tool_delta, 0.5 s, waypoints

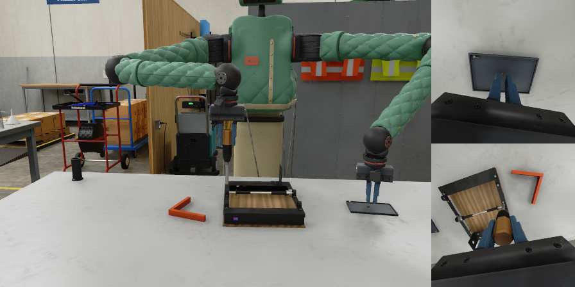R 37 237 1121, 0 100 2, -99 0 10, 31. L 533 441 1126, 0 100 0, 94 0 -34, 10. Camera 475, 0 21 98, 100 0 0

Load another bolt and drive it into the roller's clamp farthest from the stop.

R500500501500500499490 L500499502500501417500
